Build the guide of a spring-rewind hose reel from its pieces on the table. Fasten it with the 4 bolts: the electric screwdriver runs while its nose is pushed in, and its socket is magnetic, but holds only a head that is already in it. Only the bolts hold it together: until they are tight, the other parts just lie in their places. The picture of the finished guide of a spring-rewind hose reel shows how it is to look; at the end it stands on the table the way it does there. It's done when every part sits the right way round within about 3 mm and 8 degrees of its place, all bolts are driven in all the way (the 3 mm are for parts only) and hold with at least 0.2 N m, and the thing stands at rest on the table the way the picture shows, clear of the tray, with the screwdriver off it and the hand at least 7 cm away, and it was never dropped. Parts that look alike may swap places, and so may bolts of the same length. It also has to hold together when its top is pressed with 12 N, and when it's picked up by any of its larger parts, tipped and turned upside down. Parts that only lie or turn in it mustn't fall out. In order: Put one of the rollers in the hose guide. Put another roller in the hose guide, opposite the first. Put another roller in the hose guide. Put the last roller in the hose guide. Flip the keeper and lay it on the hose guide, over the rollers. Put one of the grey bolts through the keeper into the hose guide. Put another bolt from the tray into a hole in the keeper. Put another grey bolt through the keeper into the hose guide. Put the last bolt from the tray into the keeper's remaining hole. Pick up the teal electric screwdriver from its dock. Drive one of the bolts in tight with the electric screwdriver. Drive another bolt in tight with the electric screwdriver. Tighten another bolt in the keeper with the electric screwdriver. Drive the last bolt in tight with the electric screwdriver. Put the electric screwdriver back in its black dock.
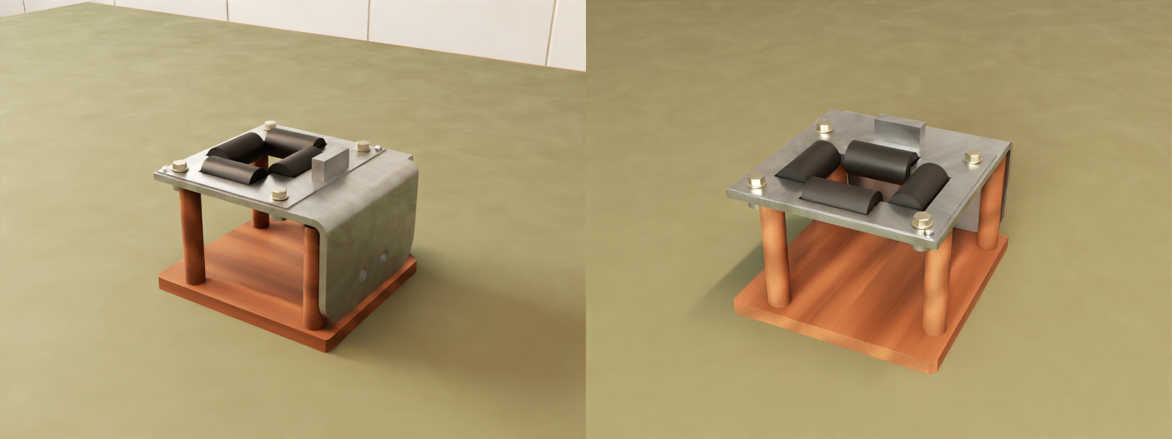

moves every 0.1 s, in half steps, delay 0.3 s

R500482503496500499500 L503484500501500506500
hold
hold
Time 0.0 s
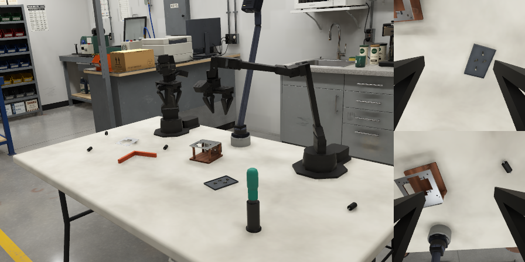C516 R466595682500600501431499572066 L517595635501600500569499428066

hold
hold
hold
hold
hold
L503484500
hold
hold
hold
hold
hold
hold
hold
hold
hold
hold
hold
hold
hold
hold
hold
hold
hold
hold
hold
hold
hold
hold
hold
hold
hold
hold
hold
hold
hold
hold
hold
hold
hold
hold
hold
hold
hold
hold
hold
hold
hold
hold
hold
hold
hold
hold
hold
hold
hold
hold
hold
hold
hold
hold
L503482500
hold
hold
hold
hold
hold
hold
hold
hold
hold
R500482503
R500480503
R499478504493500500500
hold
hold
hold
hold
hold
hold
hold
hold
hold
hold
hold
hold
hold
hold
hold
hold
hold
hold
hold
hold
hold
hold
hold
hold
hold
hold
hold
hold
hold
hold
hold
hold
hold
hold
hold
hold
hold
hold
hold
hold
L503482500
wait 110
E501499
E516491
E545474
E578455
E603441
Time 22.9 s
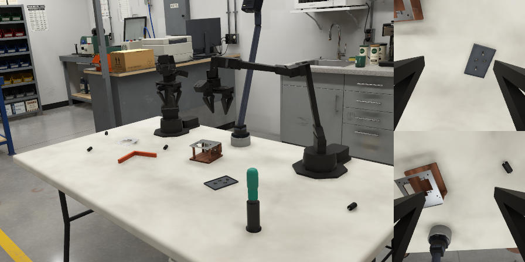C516 R466595682500600501431499572066 L517595635501600500569499428066

E611436
R500476503494500499500 E600443
E570459
hold
hold
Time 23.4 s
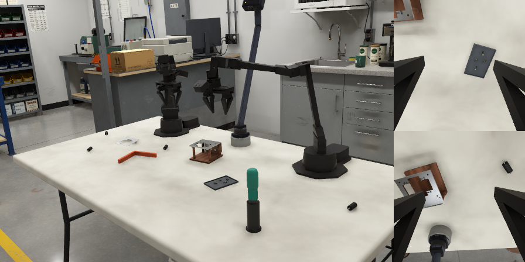C516 R466595682500600501431499572066 L517595635501600500569499428066

hold
hold
hold
hold
hold
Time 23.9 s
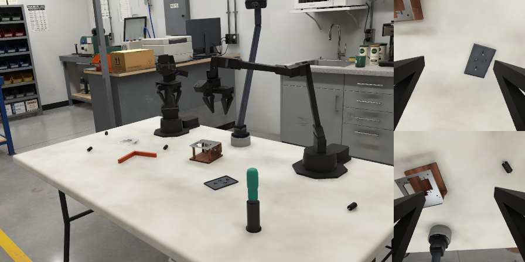C516 R466595682500600501431499572066 L517595635501600500569499428066

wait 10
E488500
E462500
E430500
E407500
E402500
E420500
E451500
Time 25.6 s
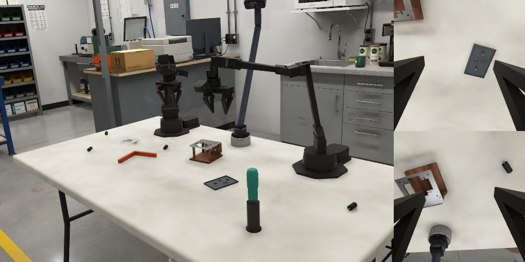C516 R466595682500600501431499572066 L517595635501600500569499428066

hold
hold
hold
hold
hold
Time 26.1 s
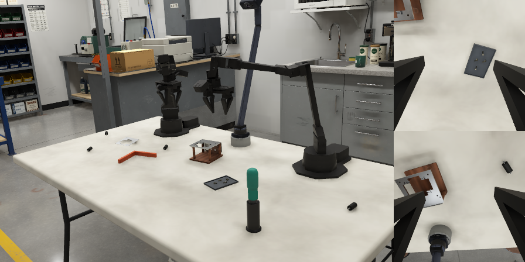C516 R466595682500600501431500572066 L517595635501600500569499428066

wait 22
R500486503496496499500 L501484496500498506500
R496502502500486500500 L500486486499492501500
R492518500504470498500 L496484469497482500500
R487532502508448497500 L493478444494468497500
R483548503514426494500 L491476417493454496500
R478562506517402491500 L496472388490442493500
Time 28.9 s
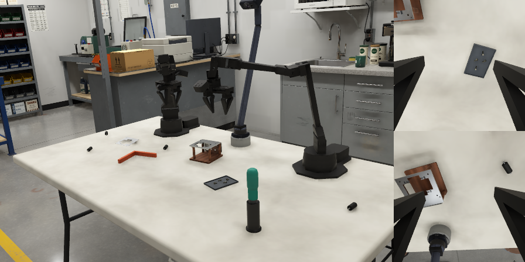C516 R466595682500600501429500571066 L517595635501600500570499428066

R473572510519386485500 L503472370489432492500
R469578515521376481500 L512474360487424490500
R469580520521372475500 L522478358487422490500
R469580526521370470500 L536482355486422489500
R471578530519372466500 L546484356486422489500
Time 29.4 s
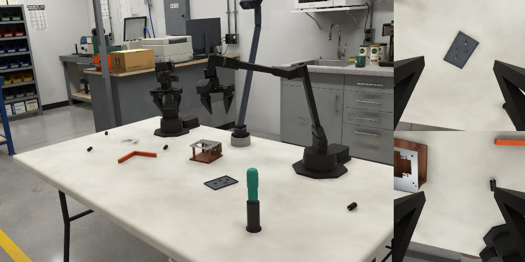C516 R463604683501599510403499523066 L516592619506600496587493452066

R474576533519374460500 L554484360486422489500
R475572534517376456500 L561484364486420489500
R478570534517378450500 L571486368486420486500
R480568536514380445500 L581486372486420486500
R480566539513382440500 L589488375484420485500
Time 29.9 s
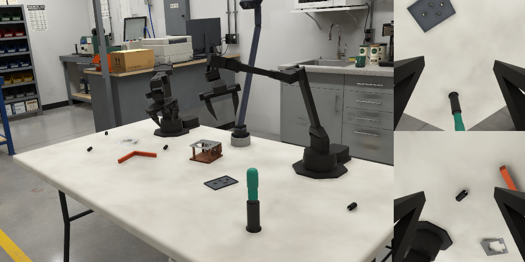C516 R458618688503597526418517445066 L522590595517598493599483498066

R478566543511384436500 L598484383483420486500
R480564547510386432500 L612476397481420488500
R481560551508388428500 L625470412481422488500
R484556554507392423500 L636472428483422486500
R486552553505398425500 L643470443481422485500
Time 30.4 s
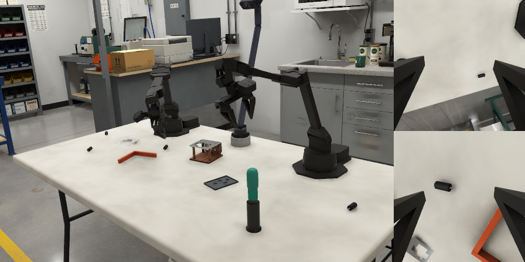C516 R453634696509590543508542410066 L538589568531595497580476555066

R487546548504412429500 L649468454478424485500
R488538541503428439500 L652470466478424485500
R492528531500450453500 L654474475478424482500
R493518521501468467500 L651480484478426482500
R496508513500482480500 L643490487480430481500
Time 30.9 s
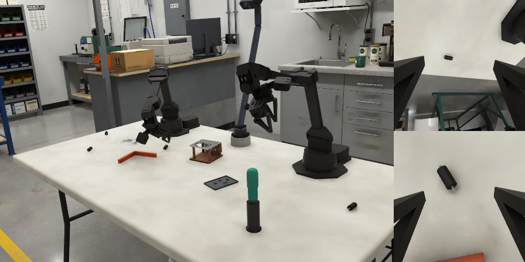C516 R450645706515581557584520449066 L561589552543590507537475589066

L626506485481438482500
R500500503 L601530475484446482500
L578554467487456482500
L559572459490466485500
L543592452494472486500
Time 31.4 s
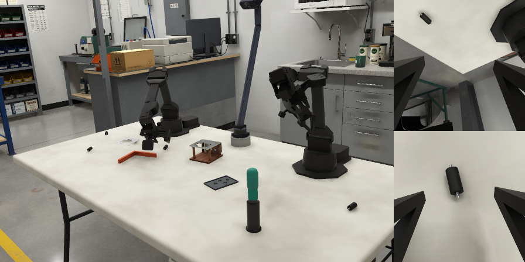C516 R449649710518577561596500472066 L587590547550584521488483598066

L536606451497476489500
L536612454496478490500
L537616461496480493500
L539618465496480493500
L540618472496478493500
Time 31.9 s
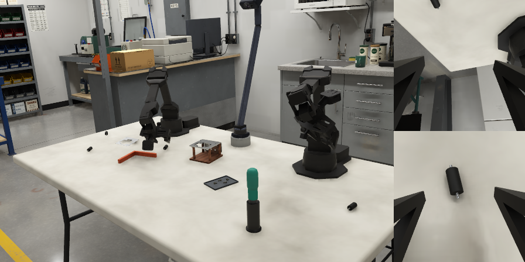C516 R449649710518577562596499472066 L599604539552580528463492592066

L543618478497478492500
L545618485497478492500
L544612492497480492500
L540598499497482494500
L534580505498486496500
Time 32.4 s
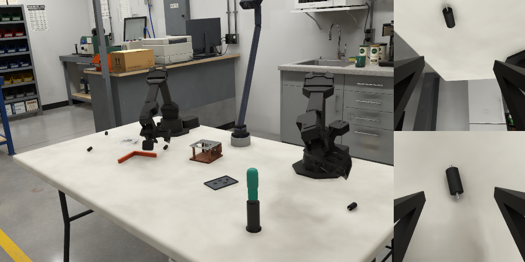C516 R449649710518577562596499472066 L606627532552578534450496586066

L527558506497490497500
L520540508499492499500
hold
hold
hold
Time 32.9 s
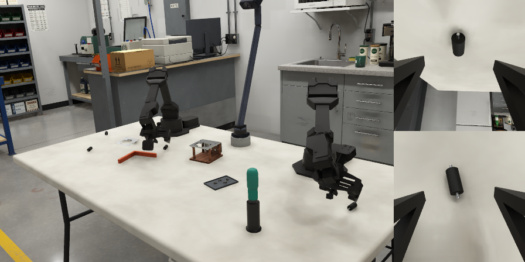C516 R449649710518577562596499472066 L613646532551577539440499580066

L503500500
hold
hold
hold
hold
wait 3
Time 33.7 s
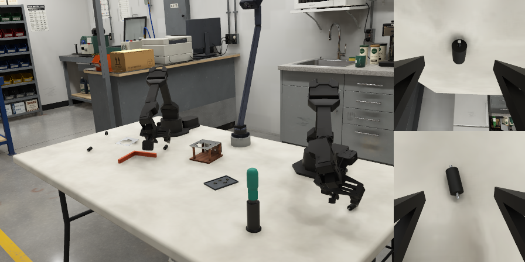C516 R449649710518577562596499472066 L614649533550577540439500579066

hold
hold
hold
hold
hold
hold
hold
hold
hold
hold
hold
hold
hold
hold
hold
L501498499
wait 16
R503494503 L509498503500500497500
R507492510500502500500 L516500510503498494500
R513500527507502498500 L529506522505498489500
R516510541514504497500 L538510533508496486500
R520514552520504494500 L543514539512496481500
R518518556522506494500 L545516540514496480500
R515520551522506494500 L540516536515496481500
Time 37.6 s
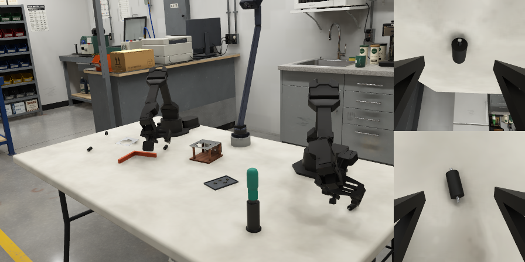C516 R450650712519575563596500472066 L615650534552575541438500579066

R512520542520506494500 L535514530514496483500
R508516530515504495500 L526512519511498486500
R505512518511504497500 L519508512
hold
R502502507504502498500 L507500504
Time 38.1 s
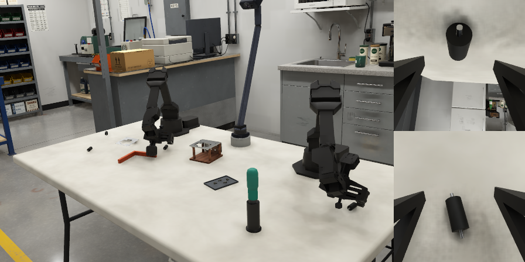C516 R453654721523566572595500469066 L623653541559565548437500577066

hold
hold
hold
hold
hold
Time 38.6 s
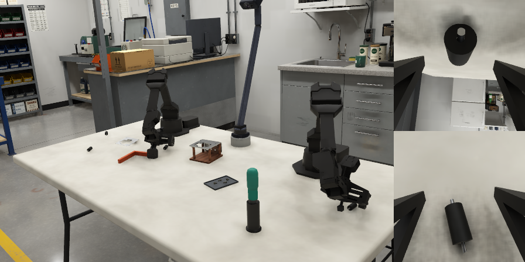C516 R454656723525562574595500468066 L625655542561561550436500577066

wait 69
R499494499 L501494499
R500480494496500502500 L501480496496500502500
R500466492492500503490 L498464493493502504490
R500450492486506512500 L500448492495508514500
R498436490482512522500 L500432492498516526500
R497426492477524539500 L498422493500530544500
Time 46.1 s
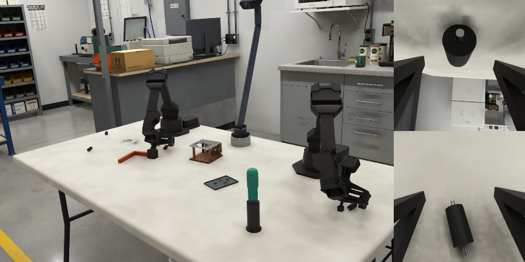C516 R454656724525561575595501468066 L625655542561561550436500577066

R494426492470536554500 L497424494503546561500
R488436489459554569500 L493434493502566576500
R484446485449568579500 L490448490499584585500
R483462481441580579500 L487462485491598585500
R482472475435588574500 L484474482482606580500
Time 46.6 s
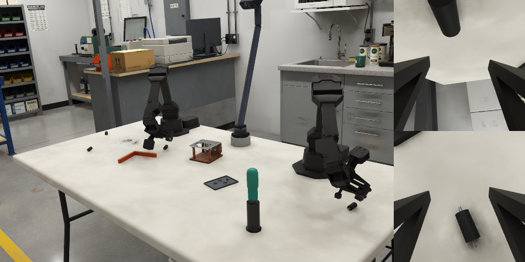C516 R453648723520572566587518454056 L624647542553572544455480587056

R484484473429590562500 L482484475472610567500
R484494471428588550500 L481490471466608556500
R488500472431576534500 L484494471461596540500
R494502475440564523500 L487496473461580529500
R498500479455546512500 L492496479466558518500
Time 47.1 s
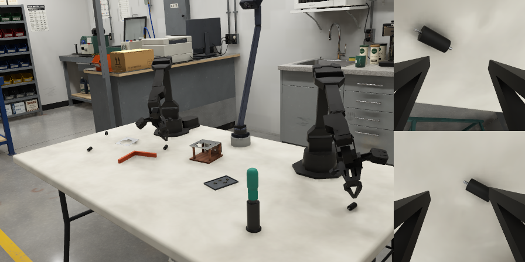C516 R449645720503596529531526409056 L621645540526596514535477591056

R501498484466530506500 L497492483472538509500
L498486487479520505500
R501488493484506502500
R501484493
hold
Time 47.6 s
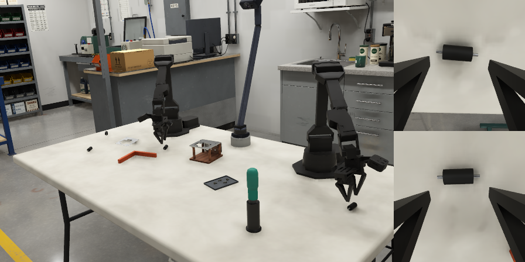C516 R448649717495600500492499400056 L619648536510599489575500566056

L501478493
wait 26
R501482493492500500485 L501480493493500502488
R501496496494500500500 L503492494496502502500
R503514500499500499500 L504510496500502500500
R503530503 L506522494
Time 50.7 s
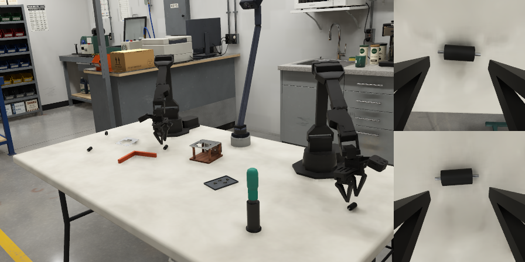C516 R448649717494600498491497400056 L619649536509599486577502564056

R504542504501498499500 L504532496
R506542503 L504530498
R507532501 L503522500500498500480
R510518496 L501514499500498500500
R508506491497500500500
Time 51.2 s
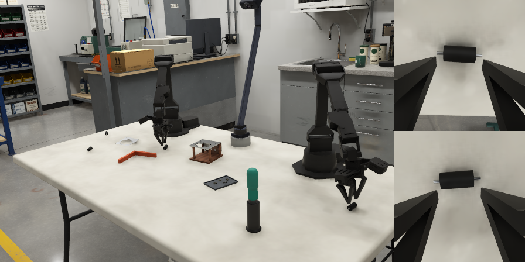C516 R448652717495600497491496400041 L619651535508599486577502563044

R510500490
R511498491497500500500
R510496493
R510496493
R510496493
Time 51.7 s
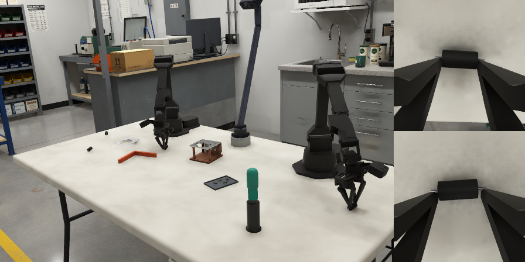C516 R449656717495600497491497400041 L619653535508599486577502564032

R510496493
R511496491
R511496491
R511496491
R511496491
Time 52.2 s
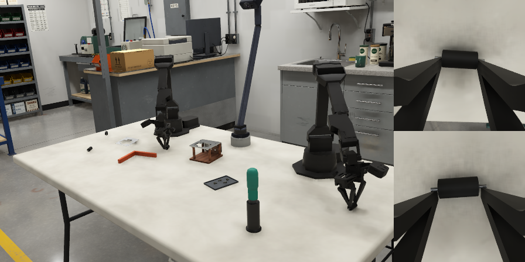C516 R451656717495600497491497400041 L619654535508599486577502564032

R510494490
R510494490
R508494489
R507492490
R503486489496500499500
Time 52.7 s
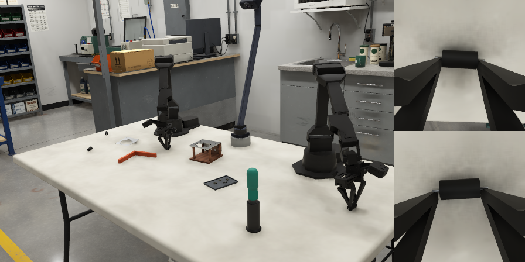C516 R453656716495600497491497400041 L619654535509599486577502564032

R500474486492500500500
R497466486
R495456485
R494450483
R494450486
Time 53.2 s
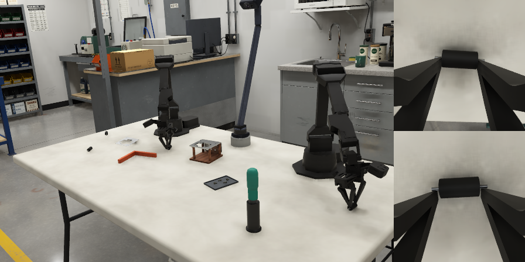C516 R454656716495600497491497400041 L619654535509599486577502564032

R495456487
hold
hold
hold
hold
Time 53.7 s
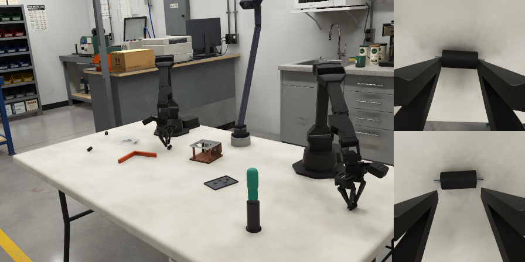C516 R453652716495600497491497400041 L619654535509599486577502564032

hold
hold
hold
hold
hold
L501504501
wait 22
R500478489492500500503
R503484489494500503500 L500490497497500500500
R508492489499500507500 L500468492493500502500
R517498488500500511500 L495448487492502500500
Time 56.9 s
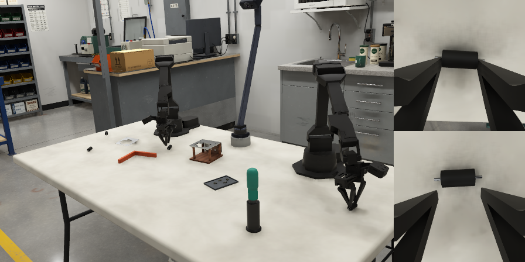C516 R453652716495600497491497400041 L620654535509599486577502564032

R524502487500500517500 L487430485490504502500
R527506487500500517500 L473408477490506502500
R524506487499500516500 L453396471489508503500
R518508490499498513500 L431388470490512502500
R510510496500498508480 L413380472492516503500
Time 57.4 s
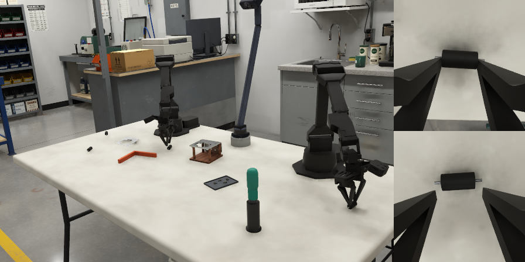C516 R455652716490599498490497401044 L619651536508599487577502563032

R507508498 L396378478492520503500
L382380484490522504500
L371396493493524504500
L364420500499526504500
L359442509499526504500
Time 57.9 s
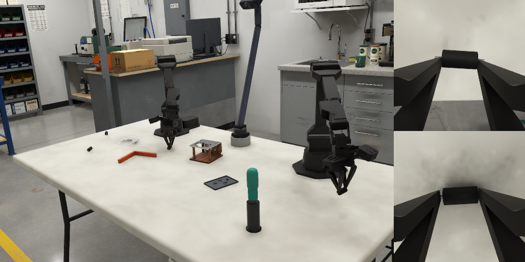C516 R457654715482598499491497400033 L607636532506599486582502557032

L356462514502528504500
L355478524502528504500
L354484534502528504500
L352488544500528503500
L350488550500528503500
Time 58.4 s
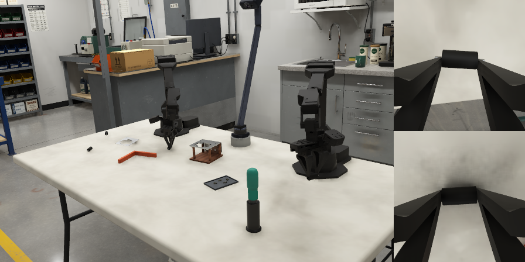C516 R457654715482598498491497400032 L582623533502599486590504543032

L353488558500528503500
L361488567502528504500
L369488576503528503500
L375486585503526503500
L375488593500526503500
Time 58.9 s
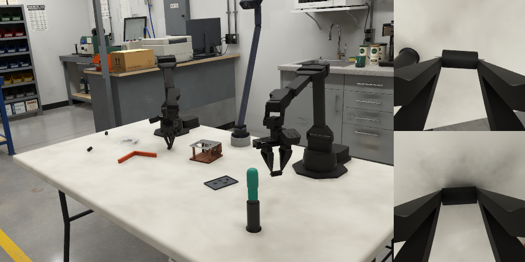C516 R457654715482598498491497400032 L555622541499599488597504525032

L376488600500526503500
L382492606502528504500
L388494609503528503500
L396494614503526503500
L405492620501526501500
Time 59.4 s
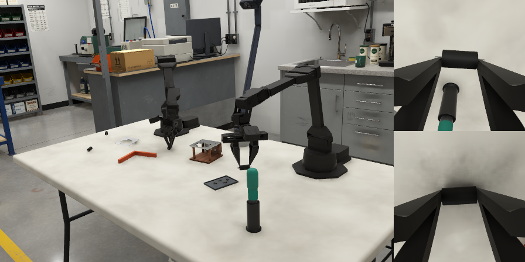C516 R457654715482598498491497400032 L531622558496599490600505508032

L414490628501526501500
L421488632503526503500
L428490636503524503500
L434492639503524503500
L442494641503524503500
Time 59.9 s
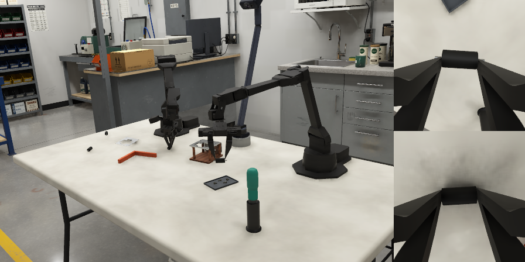C516 R457654715482598498491497400032 L512623579495600493599505490032

L451492641503526503500
L459492644503526503500
L465490644501526501500
L474492646501524501500
L479494646501524501500
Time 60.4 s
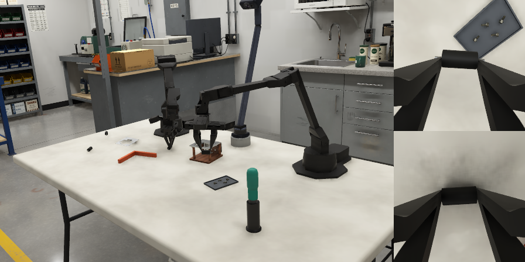C516 R458654715482598498491497400032 L501623603494600496597505476032

L486498647503524503500
L495504647504524501500
L502504648504524501500
L509500650503524500500
L517498650504524501500
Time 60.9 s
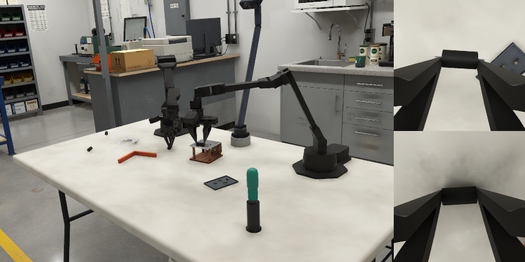C516 R458654715482598498491497400032 L495624633494600499591505459032

L523500647503524503500
L526504632503522503500
L522506616503518503500
L518506589503514503500
L513506562501508501500
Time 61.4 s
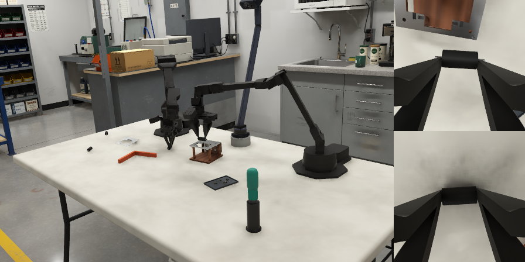C516 R458654715482598498491497400032 L498627661496600501584504445032

L506504537
hold
L497492511
L496490507
hold
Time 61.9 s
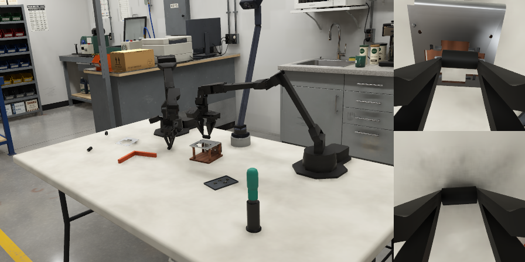C516 R458654715482598498491497400032 L503630677497600501578503438032

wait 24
L494492503
L493500499
L490506496500500503500
L489512495
L489516495
L490514496500500503500
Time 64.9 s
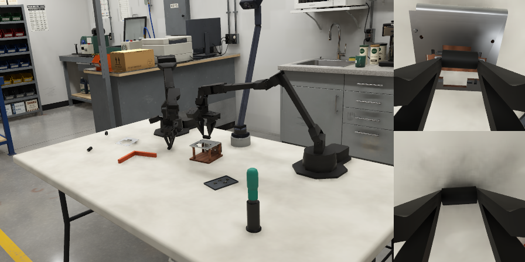C516 R458654715482598498491496400032 L503631678497600502578503438032

L491510497
hold
hold
hold
hold
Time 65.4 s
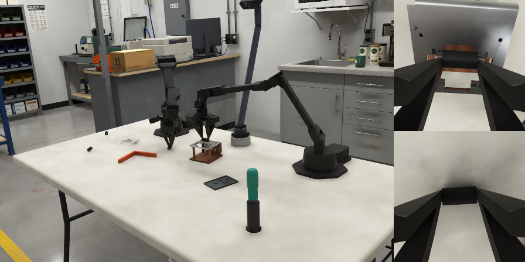C516 R458654715482598498491496400032 L501634677497600501578504438032

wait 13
L497492500
L497486503502500504500
L499484504
L500498503
L500506503500500500500
L499504504496500496500
L497500503493500490500
